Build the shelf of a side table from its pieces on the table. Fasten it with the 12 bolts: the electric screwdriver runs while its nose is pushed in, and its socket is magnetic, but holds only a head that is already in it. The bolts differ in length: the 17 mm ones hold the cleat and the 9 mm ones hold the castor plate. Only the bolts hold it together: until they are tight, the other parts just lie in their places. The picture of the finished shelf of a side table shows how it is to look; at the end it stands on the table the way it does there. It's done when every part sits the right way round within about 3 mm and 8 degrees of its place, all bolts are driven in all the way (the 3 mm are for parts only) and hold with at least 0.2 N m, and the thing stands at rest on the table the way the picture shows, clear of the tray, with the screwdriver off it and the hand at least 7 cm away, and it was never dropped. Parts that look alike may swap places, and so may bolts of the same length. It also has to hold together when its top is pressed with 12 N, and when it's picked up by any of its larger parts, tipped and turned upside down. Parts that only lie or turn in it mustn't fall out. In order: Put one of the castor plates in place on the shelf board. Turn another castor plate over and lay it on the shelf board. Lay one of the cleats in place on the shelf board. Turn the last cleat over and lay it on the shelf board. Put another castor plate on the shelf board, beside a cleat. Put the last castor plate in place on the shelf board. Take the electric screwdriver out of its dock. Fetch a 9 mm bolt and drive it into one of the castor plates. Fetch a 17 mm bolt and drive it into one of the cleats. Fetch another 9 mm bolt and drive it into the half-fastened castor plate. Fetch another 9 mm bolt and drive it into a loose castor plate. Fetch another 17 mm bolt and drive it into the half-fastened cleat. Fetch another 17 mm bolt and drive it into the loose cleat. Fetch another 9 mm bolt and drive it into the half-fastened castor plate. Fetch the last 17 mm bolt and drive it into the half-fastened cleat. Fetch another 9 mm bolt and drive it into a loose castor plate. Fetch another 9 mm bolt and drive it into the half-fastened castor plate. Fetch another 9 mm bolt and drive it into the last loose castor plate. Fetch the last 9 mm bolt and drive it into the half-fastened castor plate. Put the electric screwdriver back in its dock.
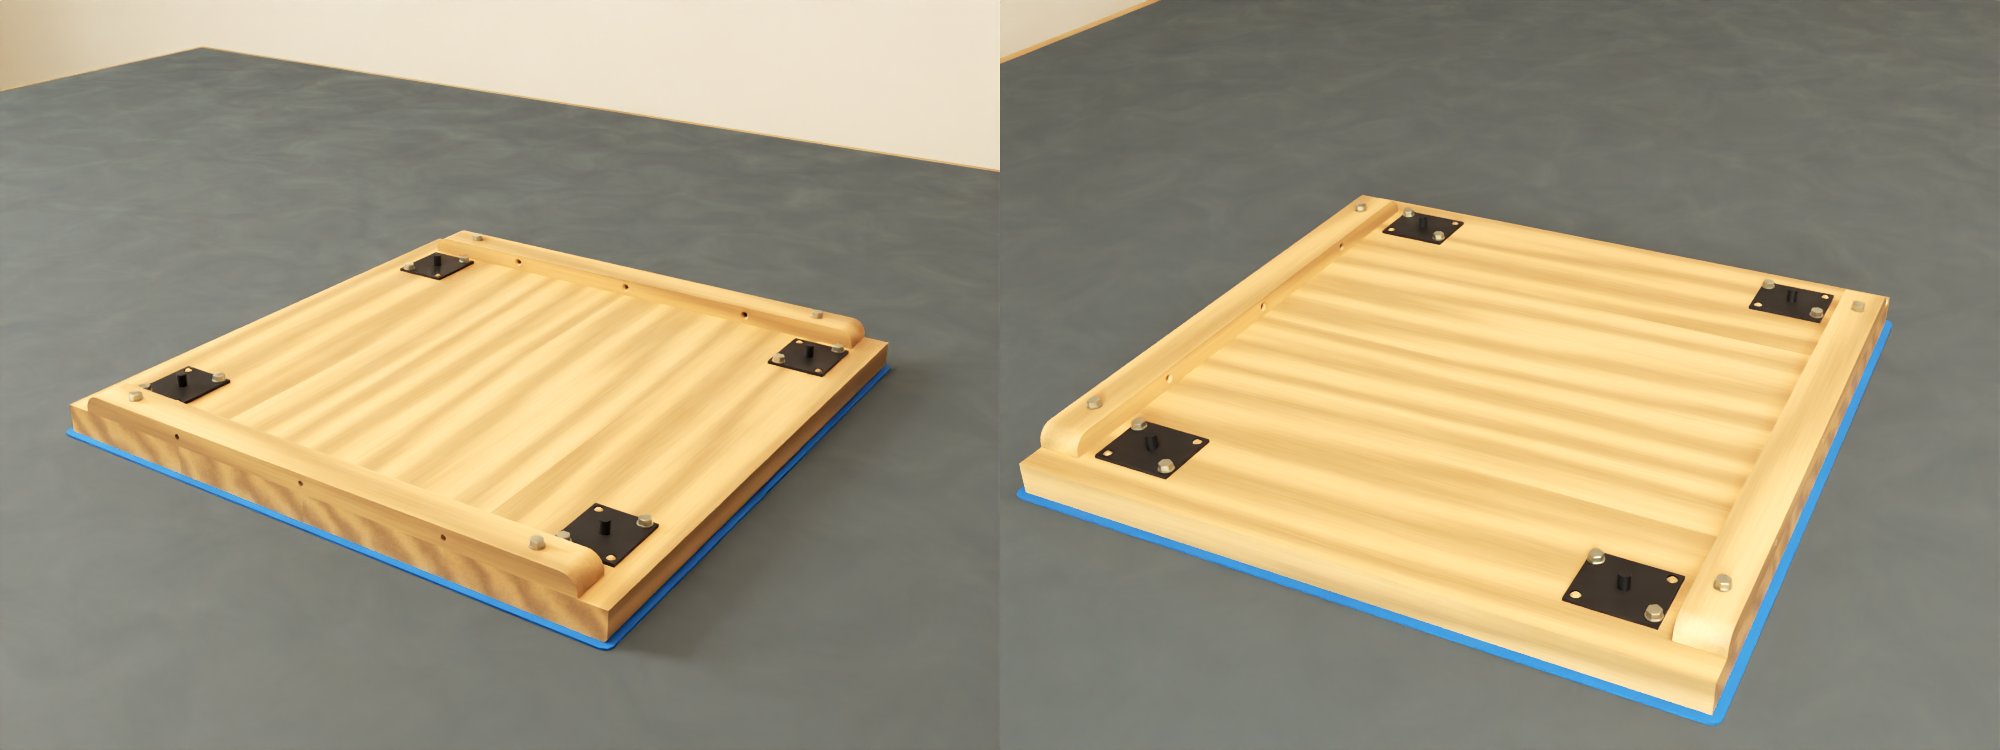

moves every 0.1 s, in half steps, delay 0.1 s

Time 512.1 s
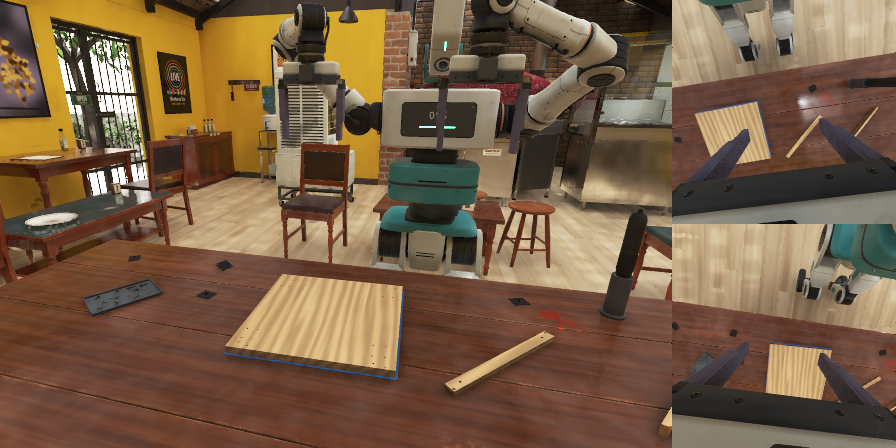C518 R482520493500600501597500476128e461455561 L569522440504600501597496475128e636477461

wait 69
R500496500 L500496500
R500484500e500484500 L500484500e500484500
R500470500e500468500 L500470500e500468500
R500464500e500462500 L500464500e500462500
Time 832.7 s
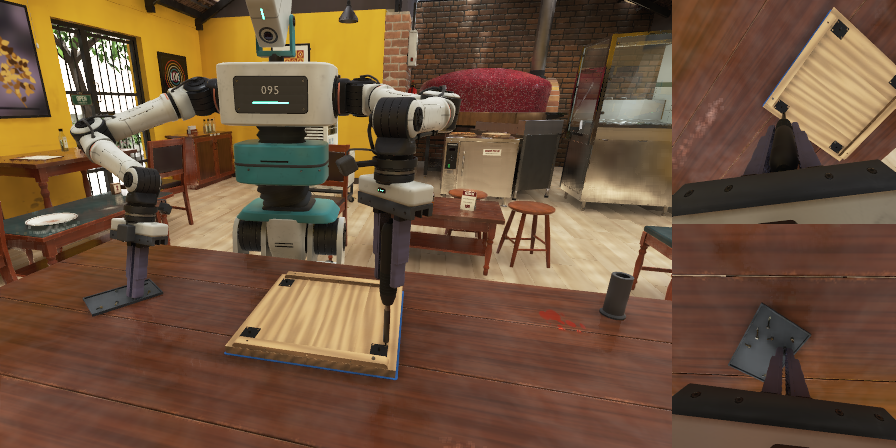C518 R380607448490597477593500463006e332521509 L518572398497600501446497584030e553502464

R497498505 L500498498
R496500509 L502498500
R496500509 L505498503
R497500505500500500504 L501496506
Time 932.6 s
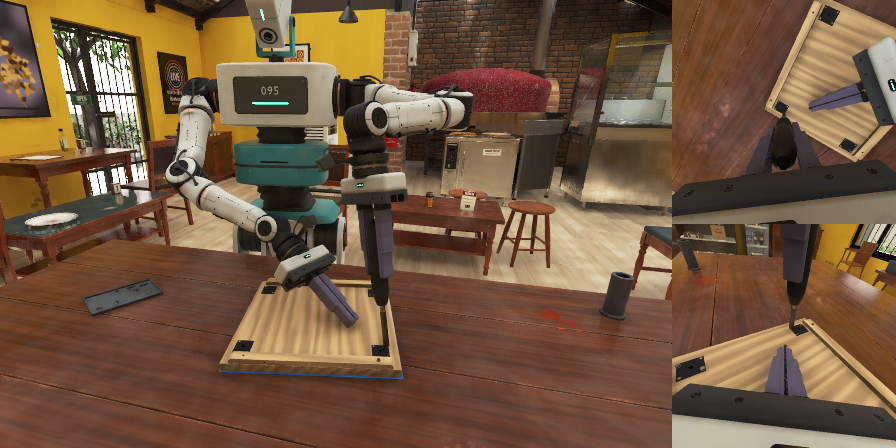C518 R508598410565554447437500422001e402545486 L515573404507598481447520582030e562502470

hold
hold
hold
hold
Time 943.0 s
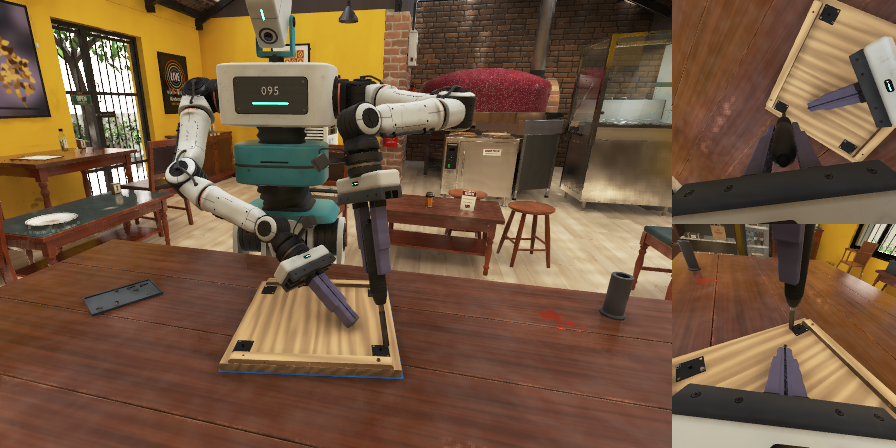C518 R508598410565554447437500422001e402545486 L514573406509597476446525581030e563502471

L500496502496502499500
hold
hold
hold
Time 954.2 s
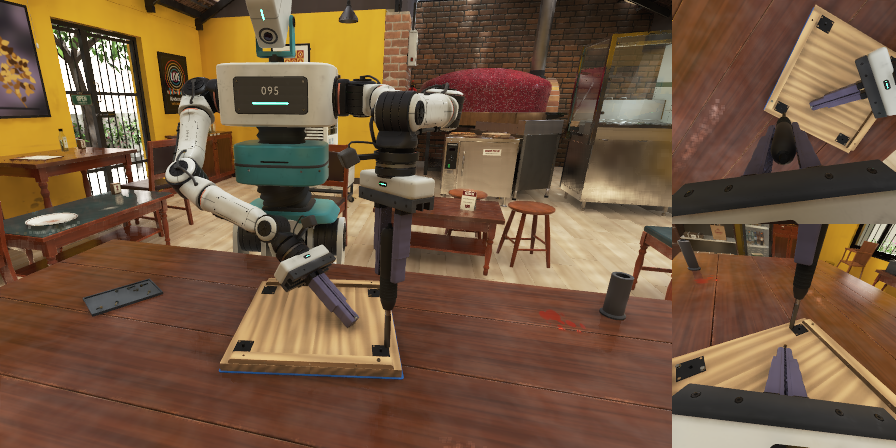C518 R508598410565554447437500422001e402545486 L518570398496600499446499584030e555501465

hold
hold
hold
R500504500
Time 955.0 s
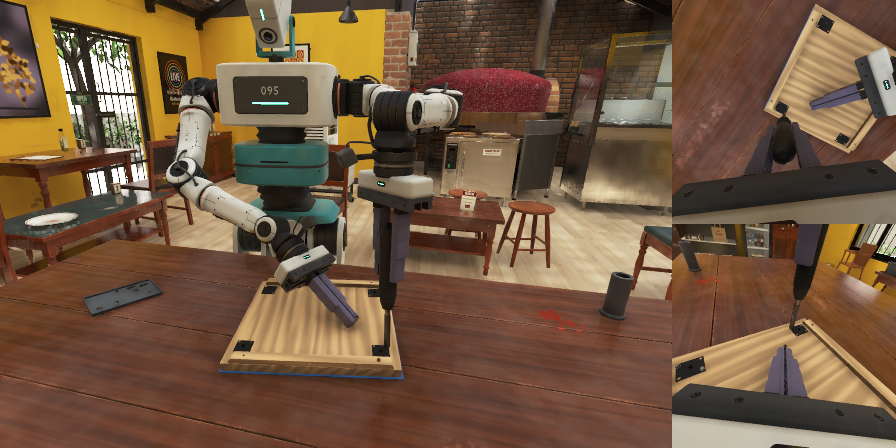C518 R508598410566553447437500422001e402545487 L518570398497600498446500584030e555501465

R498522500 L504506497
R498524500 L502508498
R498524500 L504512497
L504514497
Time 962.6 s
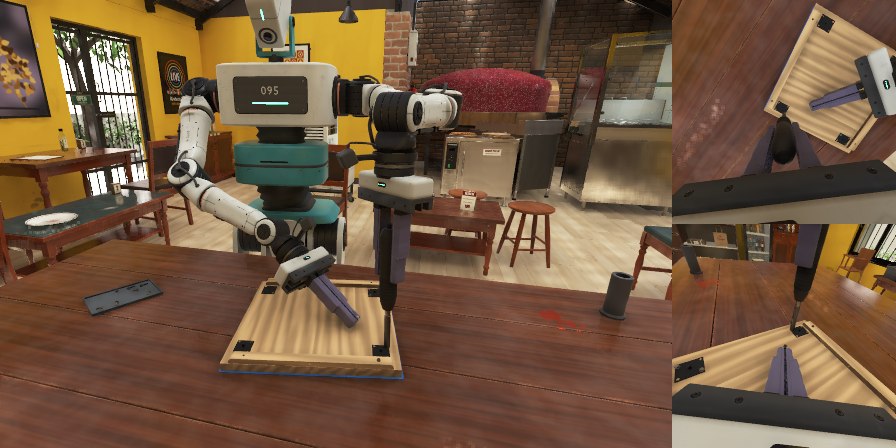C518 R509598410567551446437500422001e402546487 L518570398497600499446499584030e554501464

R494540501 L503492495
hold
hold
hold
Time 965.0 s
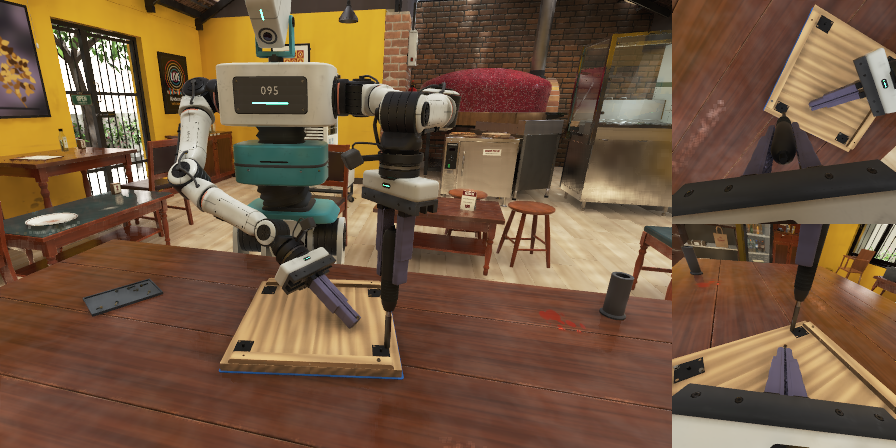C518 R509598409567550446438500422001e403546487 L519570397494600501446496584030e553501464

hold
hold
hold
L509490492505500503500
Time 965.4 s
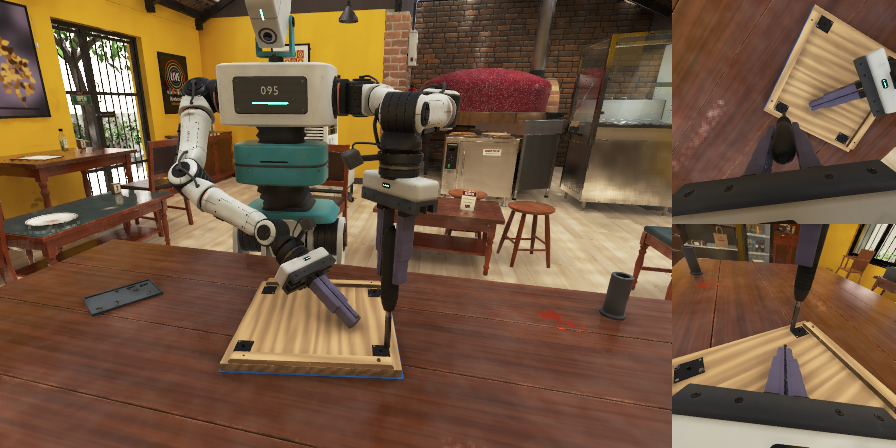C518 R509598409567550446438500422001e403546487 L519570397494600501446496584030e553501464

L508490490
L508490490507498505500
L510490488
L510490490507498505500
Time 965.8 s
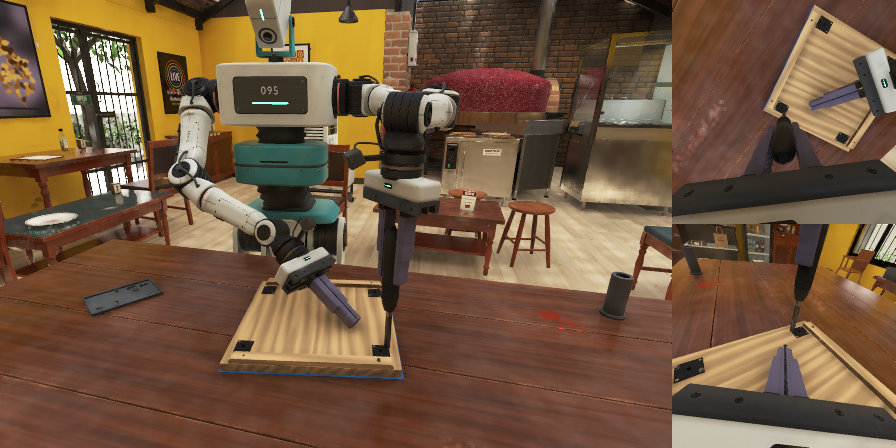C518 R509598409567550446438500422001e403546487 L519570397494600502447495584030e552501463

L510490488
L512492488507498505500
L512492488509498506500
L514492487
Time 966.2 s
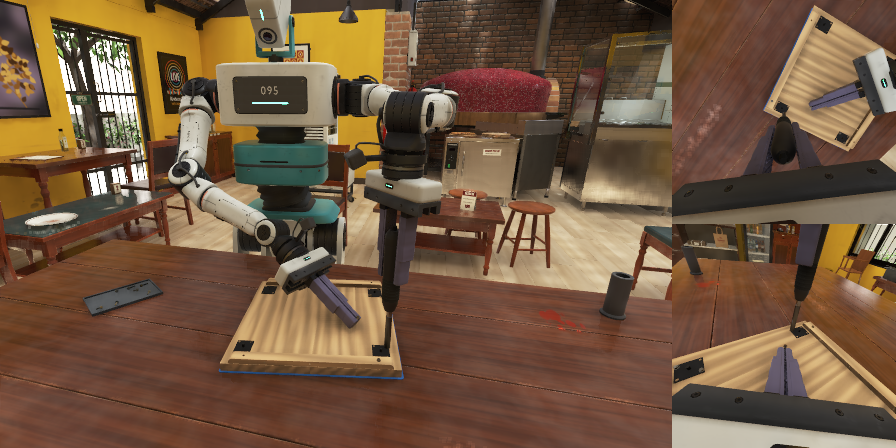C518 R509598410567550446437500422001e403546487 L519570396493600502447494584030e552501463

hold
hold
L507490493505500503500
hold
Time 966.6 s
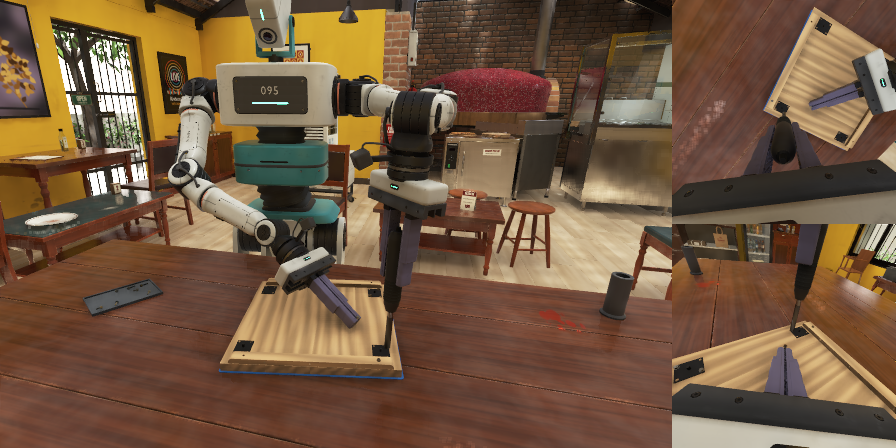C518 R509598409567550446438500422001e403546487 L520570396491599504447492584030e551502463

hold
hold
hold
hold
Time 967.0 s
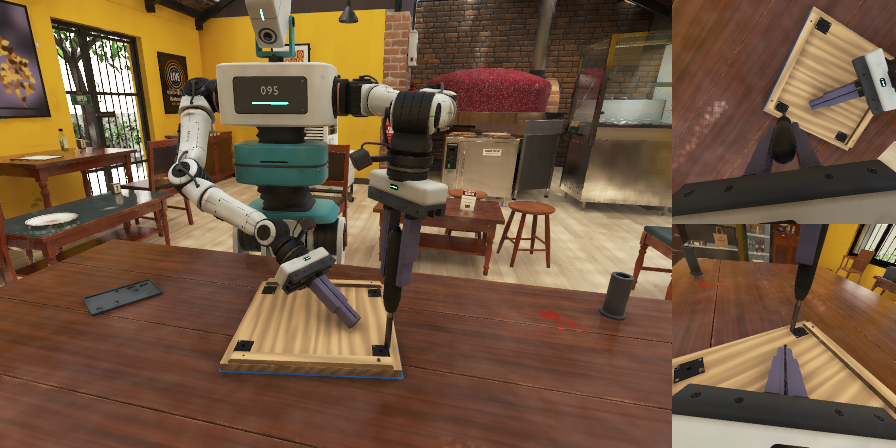C518 R509598409567550446438500422001e403546487 L520570396491599504447491584030e551501462

L506490491
L506490491505498503500
L506490491
L508490490507500503500
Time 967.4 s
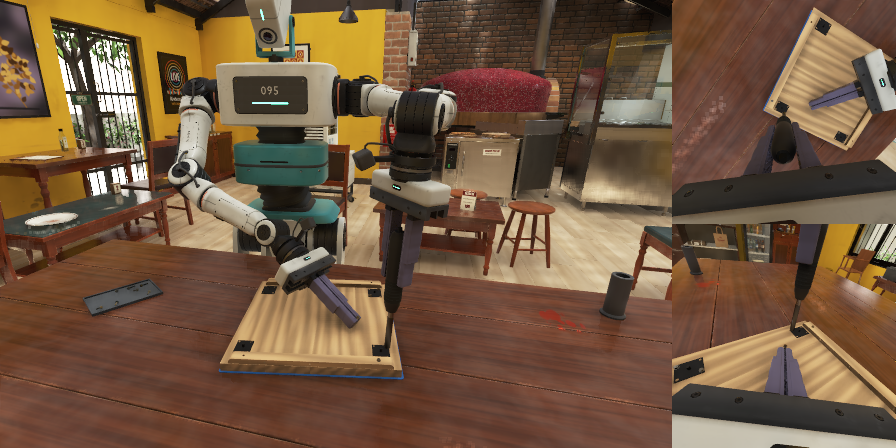C518 R509598409567550446438500422001e403546487 L520570395490599505447490584030e550501462

L506490491
L506490491505498503500
L508490490
L510490488507500505500
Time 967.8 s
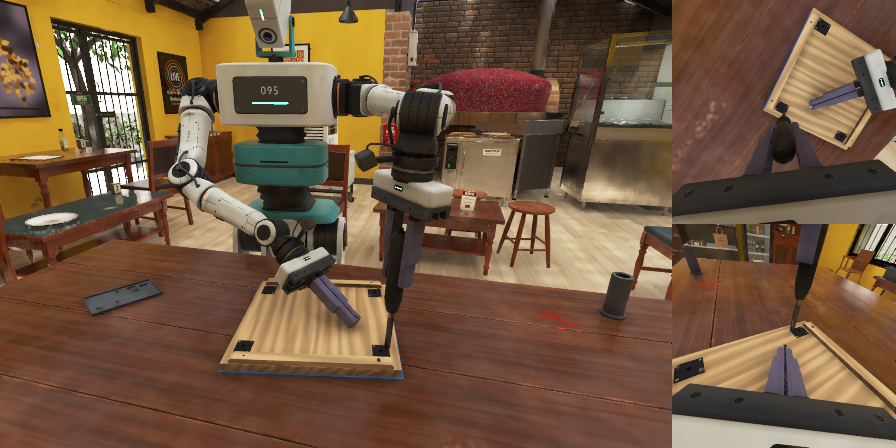C518 R509598409567550446438500422001e403546487 L521570395489599506447489584030e549501461

L510490486507500505500
L510490486507498505500
hold
hold
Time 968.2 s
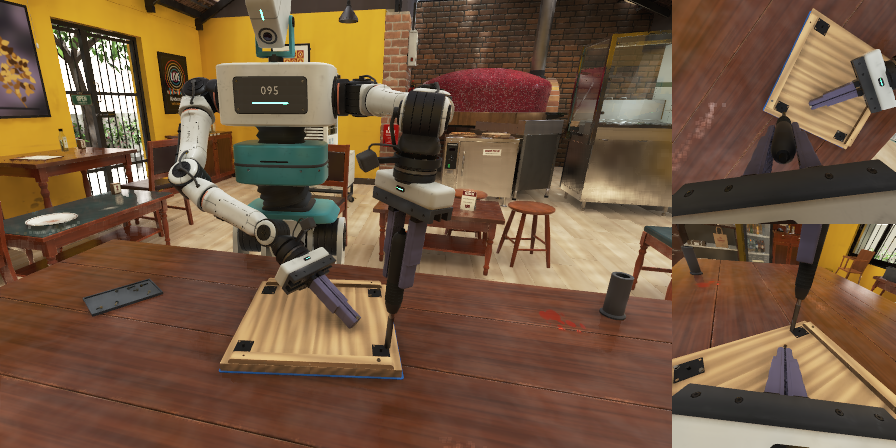C518 R509598409567550446437499422001e403546487 L521570395489599508447488584030e547501461

hold
hold
hold
hold
hold
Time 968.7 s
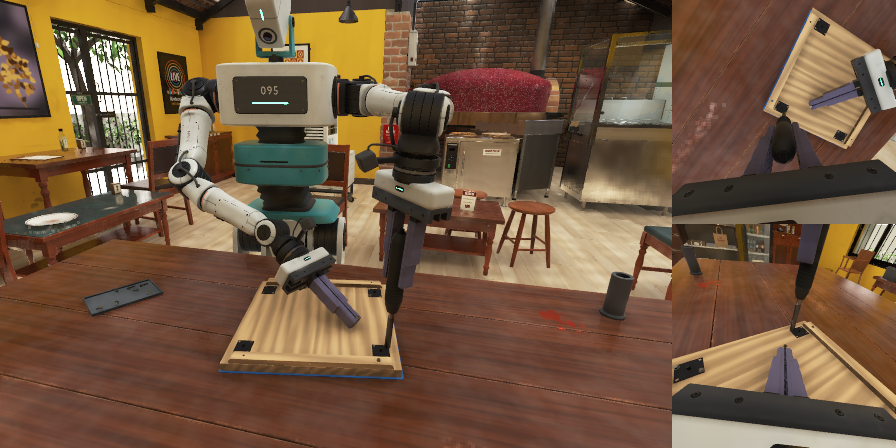C518 R509598409567550446437499422001e403546487 L521570395489599508447488584030e547501461

hold
hold
hold
hold
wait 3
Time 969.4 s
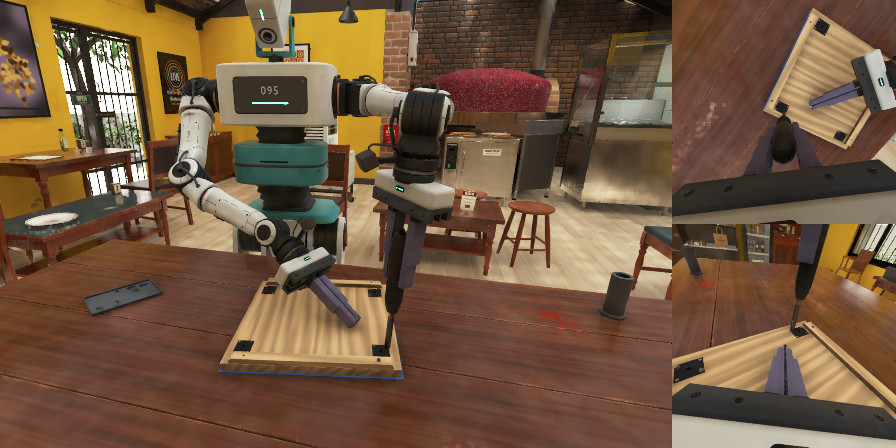C518 R509598409567550446437499422001e403546487 L521570395489599508447488584030e547501461

hold
hold
hold
hold
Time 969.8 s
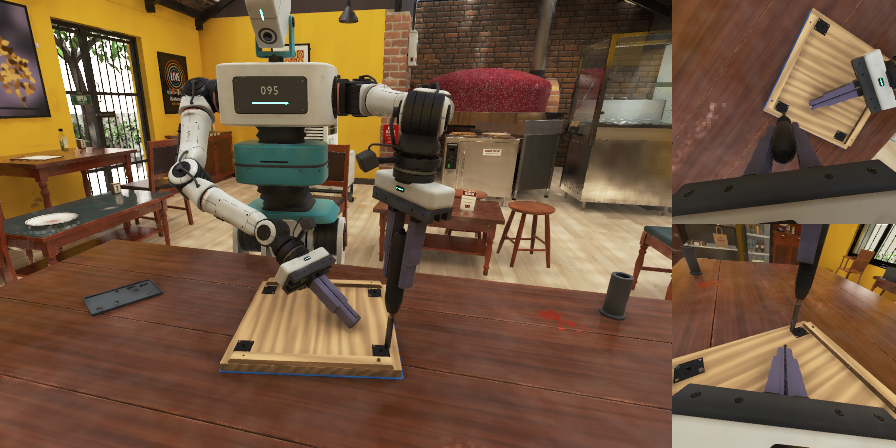C518 R509598409567550446437499422001e403546487 L521570395489599508447488584030e547501461

hold
hold
hold
hold
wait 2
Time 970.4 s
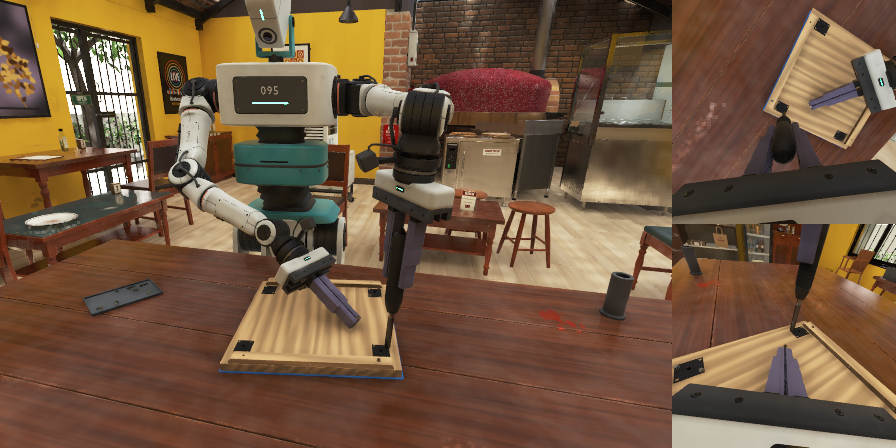C518 R509598409567550446437499422001e403546487 L521570395489599508447488584030e547501461

hold
hold
hold
hold
hold
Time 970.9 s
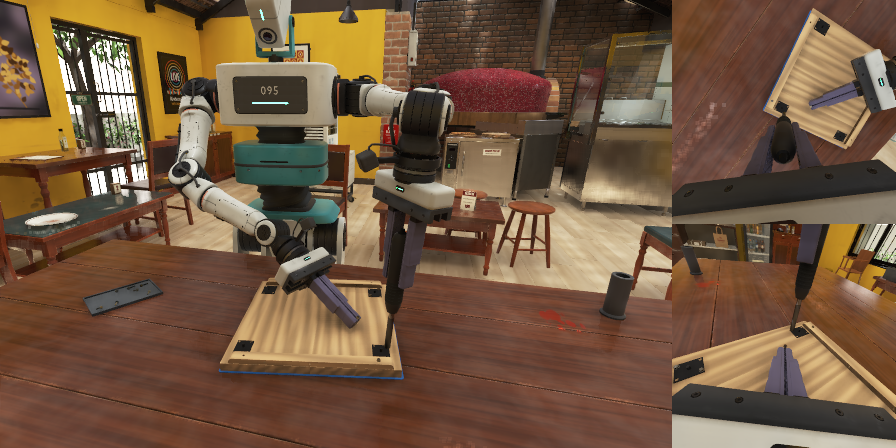C518 R509598409567550446437499422001e403546487 L521570395489599508447488584030e547501461

hold
hold
hold
hold
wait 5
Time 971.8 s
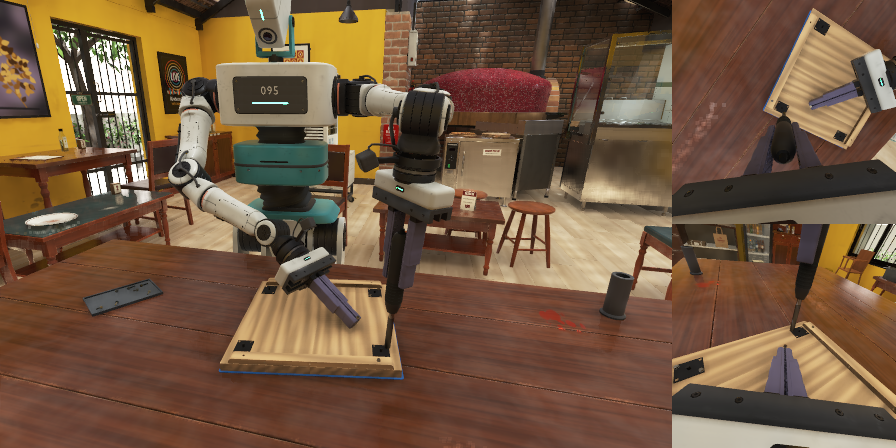C518 R509598409567550446437499422001e403546487 L521570395489599508447488584030e547501461

hold
hold
hold
hold
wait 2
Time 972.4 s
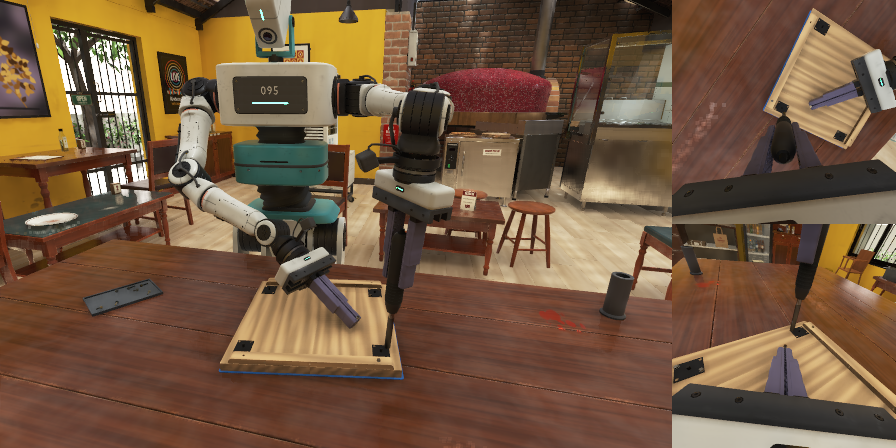C518 R509598409567550446437499422001e403546487 L521570395489599508447488584030e547501461

L512490490
L512490490505498507500
L513488492503498508500
L513488494
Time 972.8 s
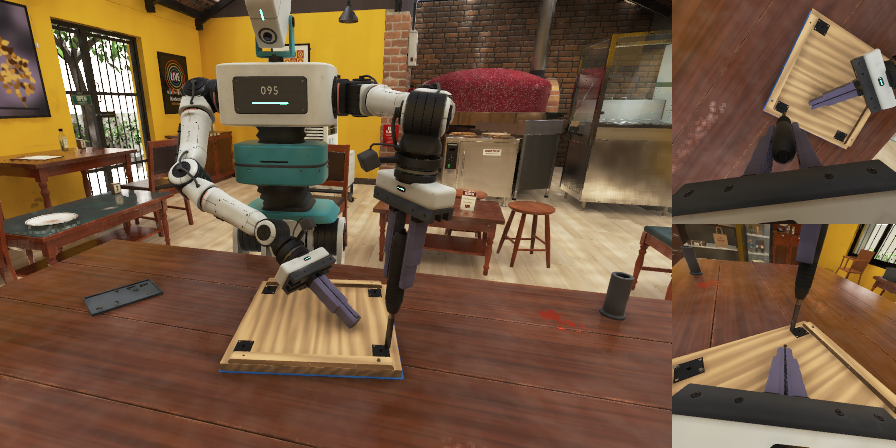C518 R509598409567550446437500422001e403546487 L521570395488599507448488584030e548501461

L513488492503498508500
L511488494501498506500
L511490494501496508500
L511490496501496508500
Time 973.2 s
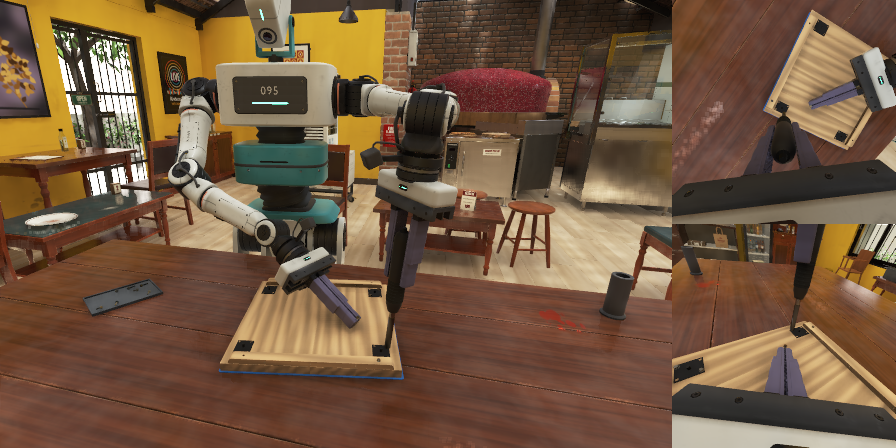C518 R509598409567550446437500422001e403546487 L522570395487599505448489584030e551502463

L511490496501498508500
L512490498501498508500
L512490498501498508500
L511490496501498508500
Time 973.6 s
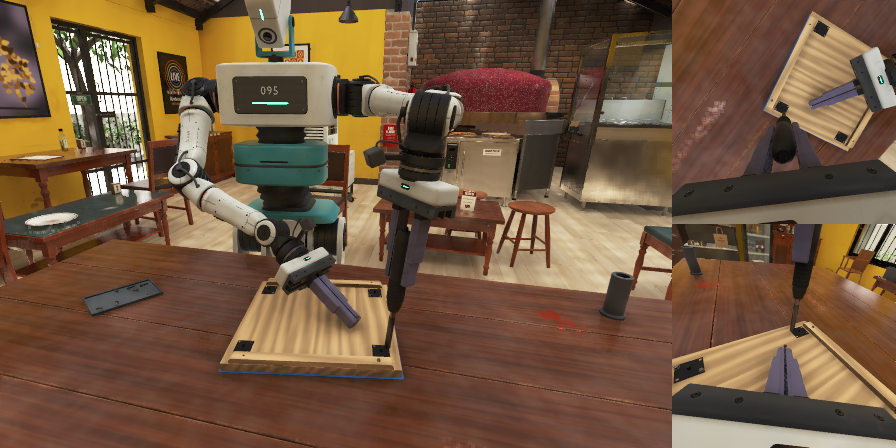C518 R509598409567550446438500422001e403546487 L522570396486599503447490584030e554502464

hold
hold
hold
hold
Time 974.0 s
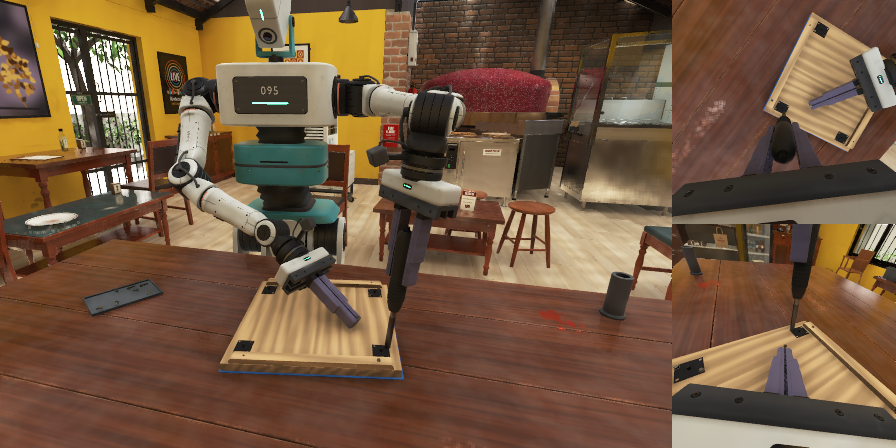C518 R509598409567550446438500422001e403546487 L522570396484599503447489584030e555502465

hold
hold
hold
hold
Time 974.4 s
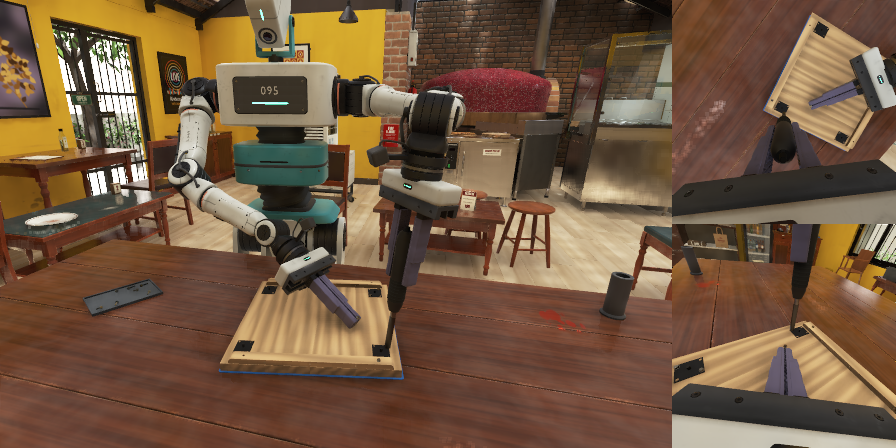C518 R509598409567550446438500422001e403546487 L522570396484599503447489584030e555502465

hold
L509490496501500504500
L508488499499500504500
hold
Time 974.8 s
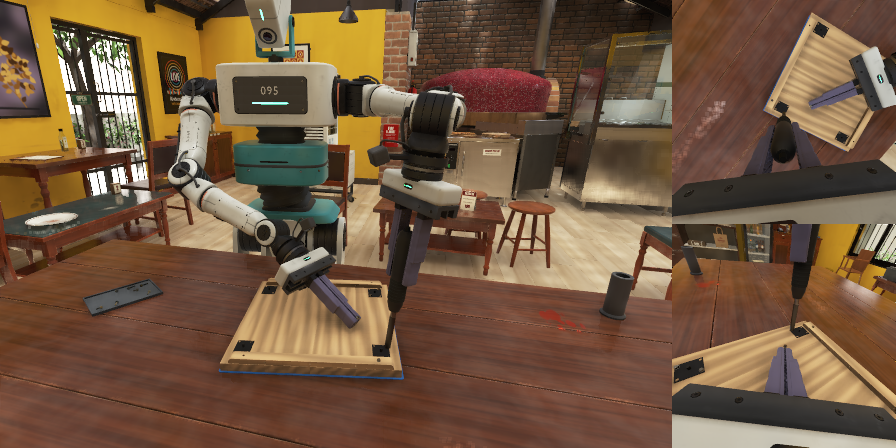C518 R509598409567550446438500422001e403546487 L522570397484599502447490584030e555502465

L510488498499498504500
L510488498497498507500
L510488500
L508488499497500505500
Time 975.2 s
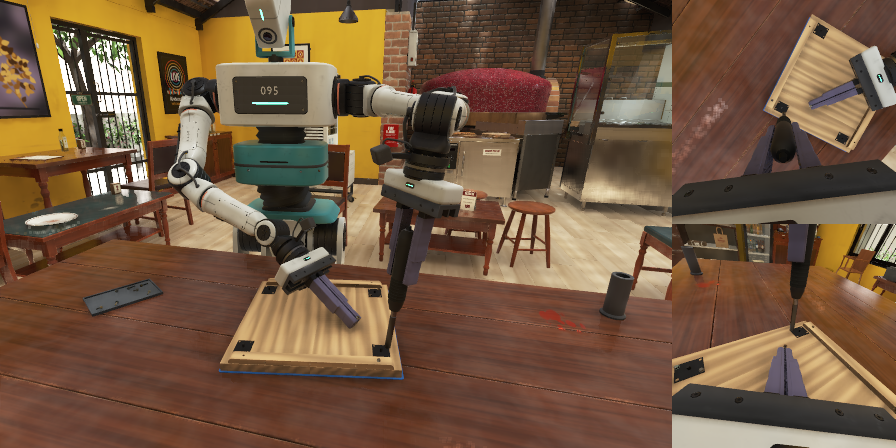C518 R509598409567550446438500422001e403546487 L523570397482598500447490584030e558503467

L508488501
L510488500497498505500
L510488500497498505500
hold
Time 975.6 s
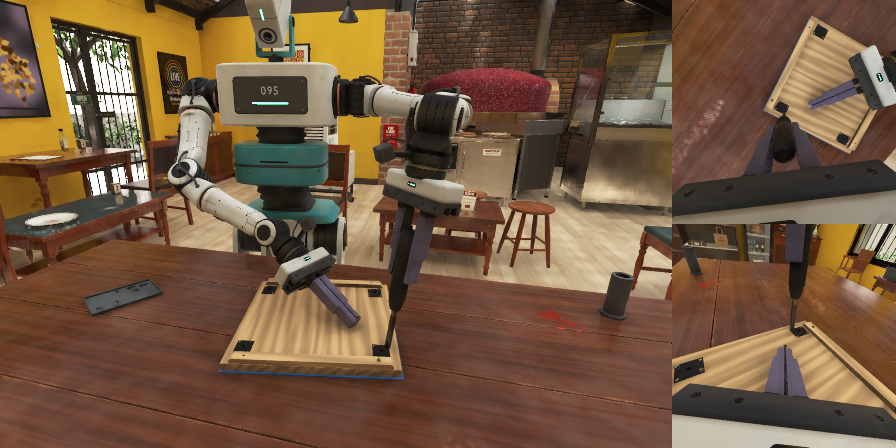C518 R509598409567550446438500422001e403546487 L523570398481598498447491584030e561503469

hold
hold
L508488497498500502500
hold
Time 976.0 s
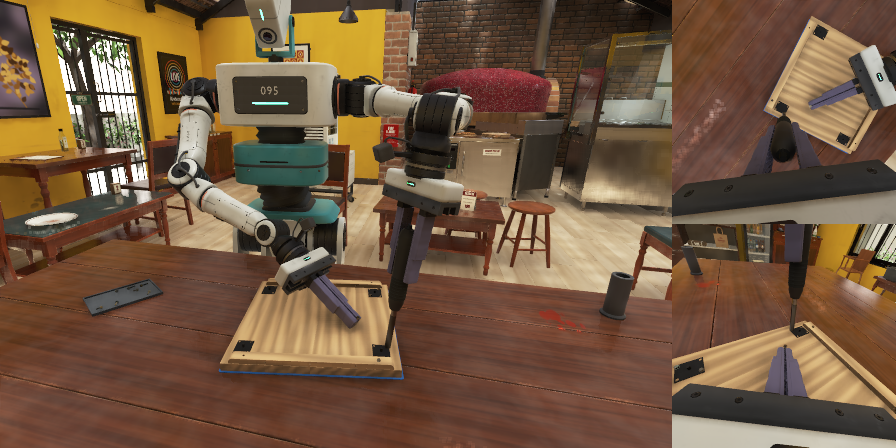C518 R509598409567550446438500422001e403546487 L523570398481598497447492584030e561503469

L508488497
hold
hold
hold
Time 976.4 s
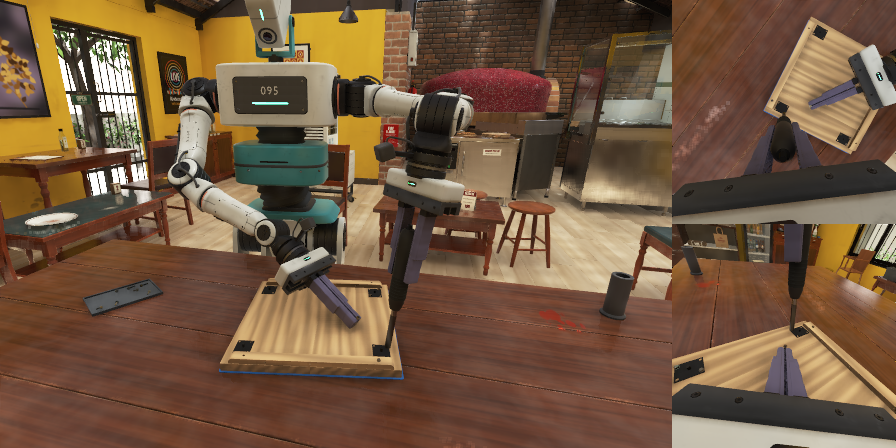C518 R509598409567550446438500422001e403546487 L523570398481598497447492584030e562503470

hold
L508488499498498502500
L508488501496498503500
L508488501
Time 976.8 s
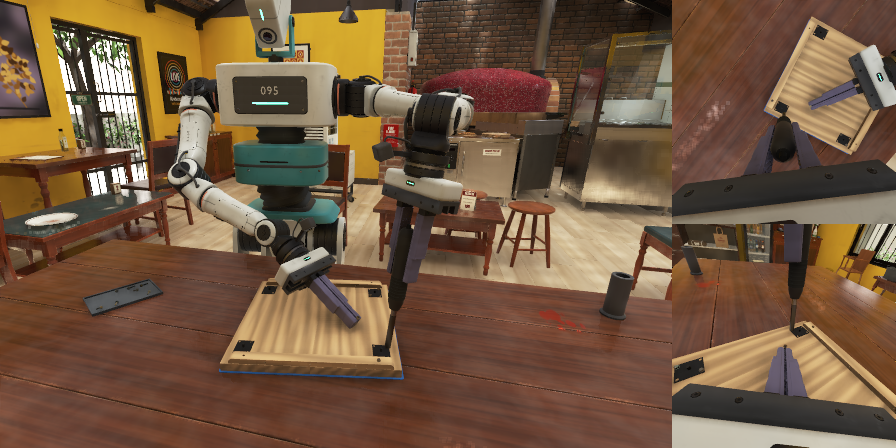C518 R509598409567550446438500422001e403546487 L523570399481598496447494584030e562503470

L510490500496500503500
L511490502496500503500
L509490503494498503500
L511490502
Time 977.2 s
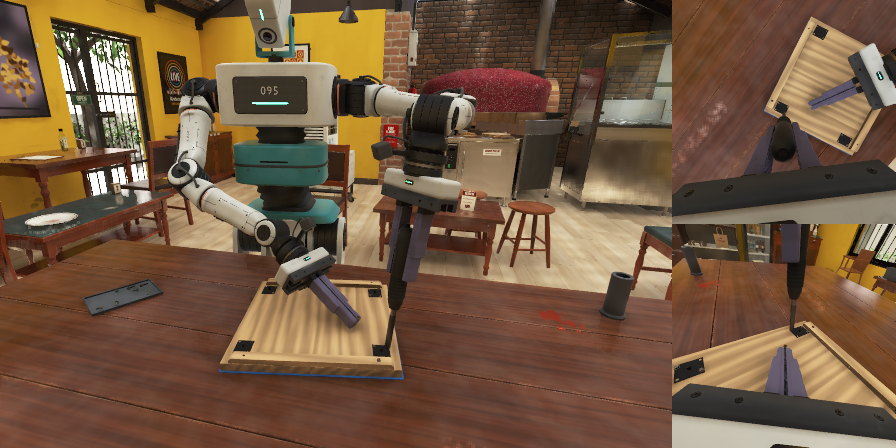C518 R509598409567550446438500422001e403546487 L523570399482598493447496585030e564503472

L508490501496500503500
L508490501496500503500
L509490503
hold
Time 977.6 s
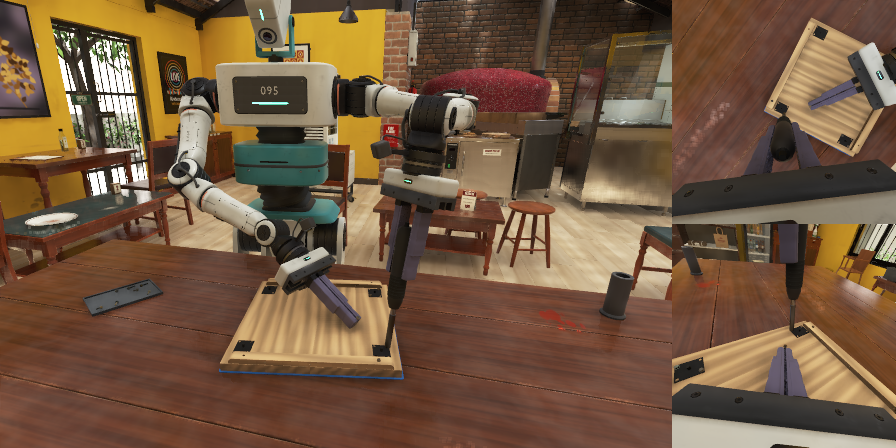C518 R509598409567550446438500422001e403546487 L523570400481598491447498585030e567503474

hold
hold
hold
hold
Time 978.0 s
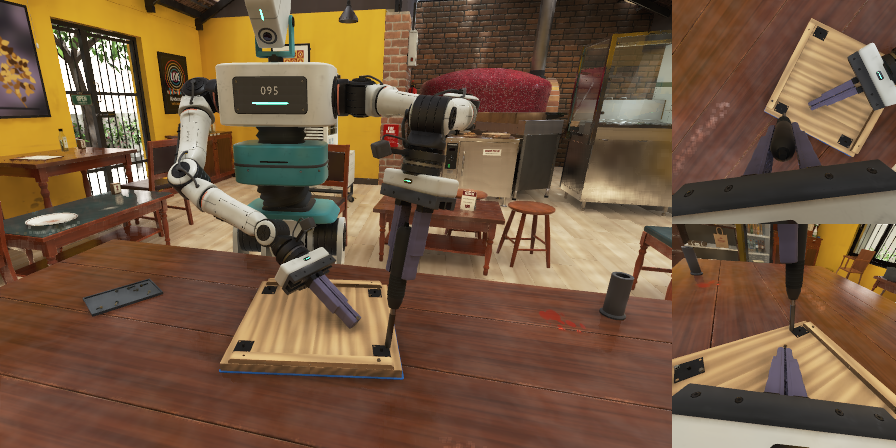C518 R509598409567550446438500422001e403546487 L523570400481598491447498585030e567503474

hold
hold
L510490500498498502500
L508490501
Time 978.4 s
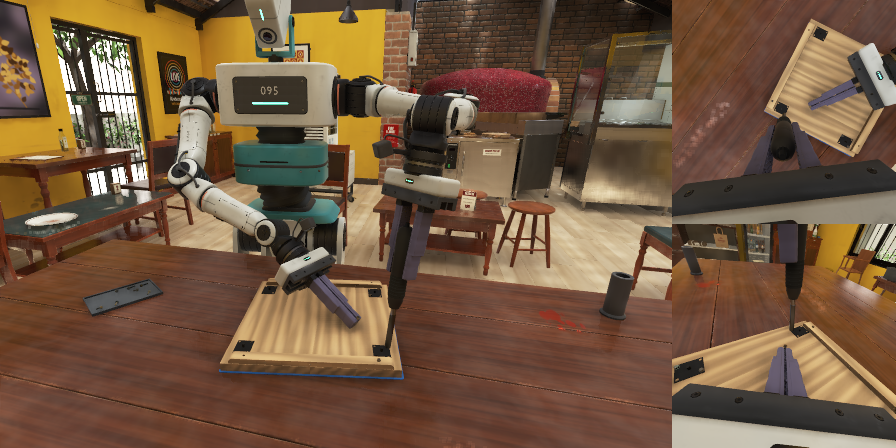C518 R509598409567550446438500422001e403546487 L523570400481598491447498585030e567503474

L509490503498500500500
L509490503496500501500
L509490504496500501500
L509490503496498501500
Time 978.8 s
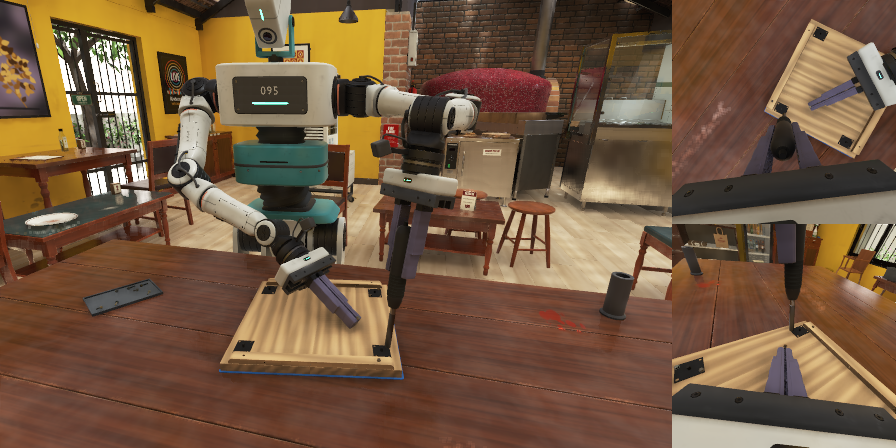C518 R509598409567550446438500422001e403546487 L523570401481597488446500584030e568504475

L509490503
L511490504496500501500
L511492504496500501500
L511492502496498503500
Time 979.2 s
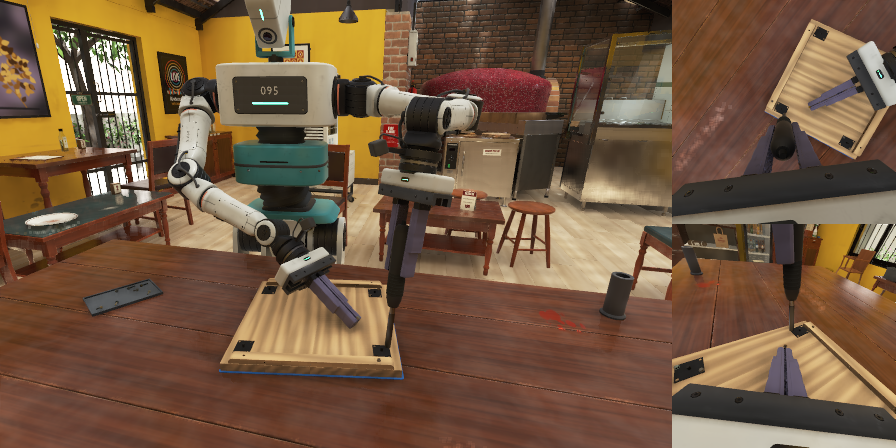C518 R509598409567550446438500422001e403546487 L523570402482597485446503584030e570504477

L511492502
L511494502496500501500
L511492502
hold
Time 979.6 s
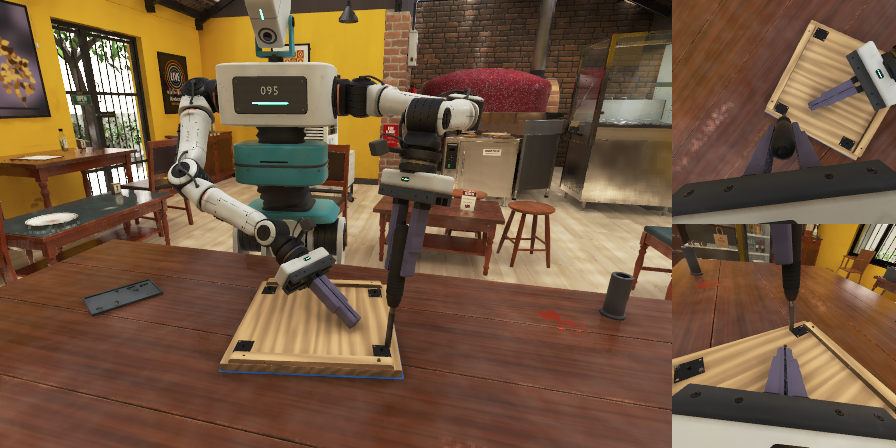C518 R509598409568550446438500422001e403546487 L522570402481597484446504584030e571504478

hold
hold
hold
hold
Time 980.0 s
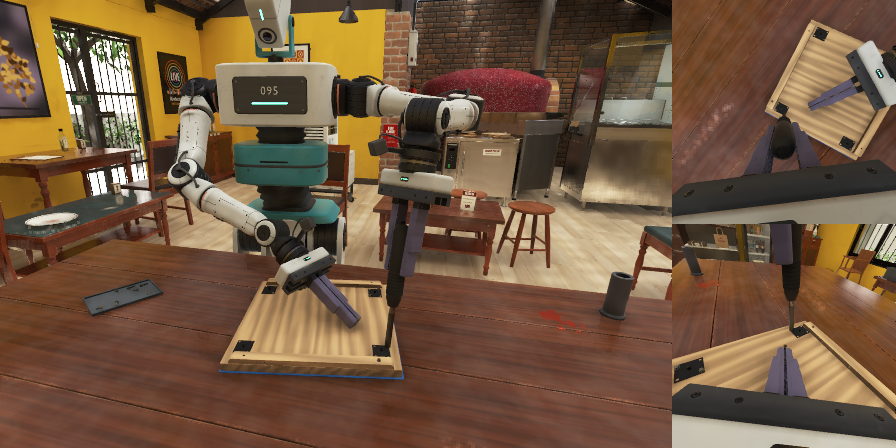C518 R509598409568550446438500422001e403546487 L522570402482597484446504584030e571504478

hold
hold
hold
L514492501496498503500
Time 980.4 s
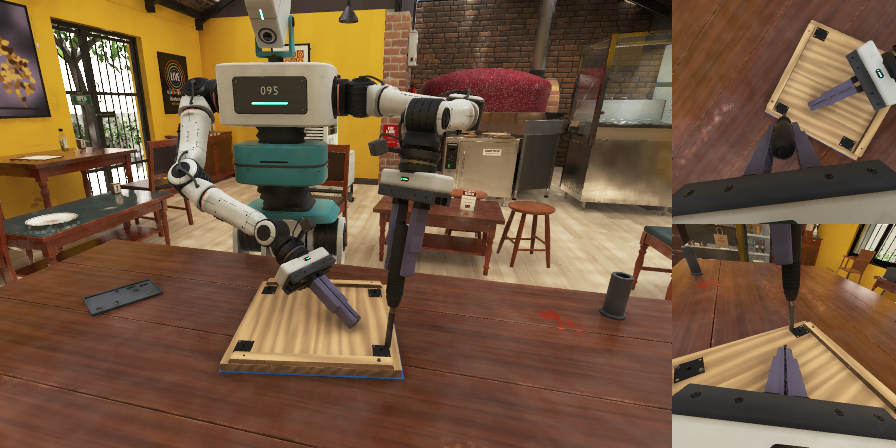C518 R509598409567550446438500422001e403546487 L523570403481597483446504584030e572504479

hold
L514492501496500503500
L514492501
L514494501494498503500
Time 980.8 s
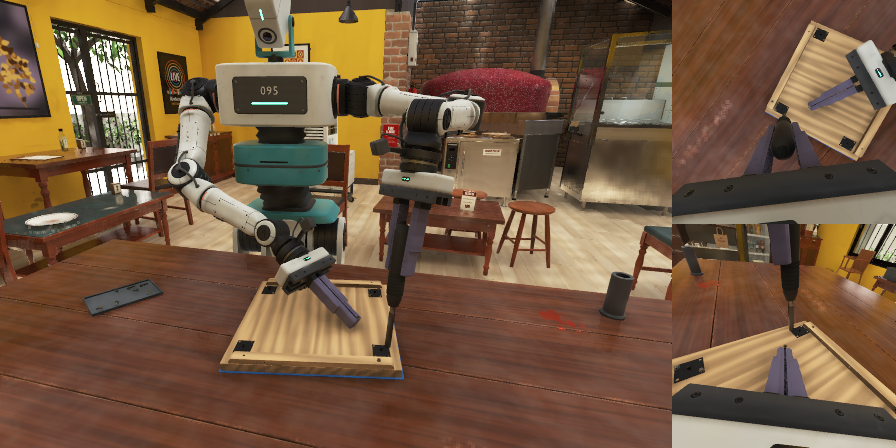C518 R509598409568550446438500422001e403546487 L523570403480596482446505584030e573504480

L515494503
L515494503495500505500
L517494503
hold
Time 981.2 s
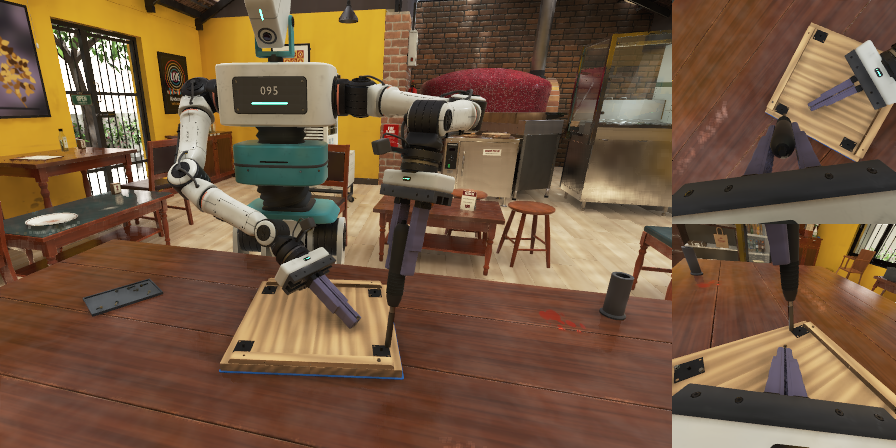C518 R509598409568550446438500422001e403546487 L523570403479596481446505584030e574504481

L516492501496498503500
L516492501
hold
hold
